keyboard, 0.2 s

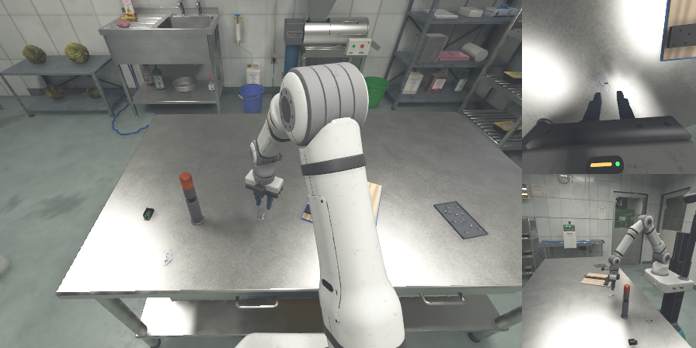R 10 657 551, 0 100 0, 90 -1 -43, 28. Base. Head 0 43. Camera 731, 0 69 73, 100 0 0

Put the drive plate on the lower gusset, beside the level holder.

> a5 f18 w1
